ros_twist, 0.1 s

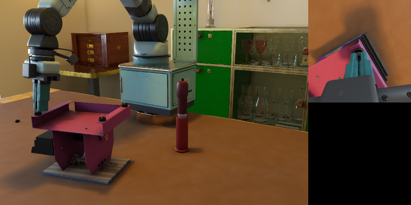R 578 15 195, 15 -1 -99, -6 -100 0, 6. Camera 1062 734 417, -79 -56 -26, -57 82 -2

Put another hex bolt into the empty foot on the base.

twist: {linear: {x: -0.014, y: 0.002, z: -0.001}, angular: {x: 0.00, y: 0.00, z: 0.00}}
gripper: {position: 0.000}
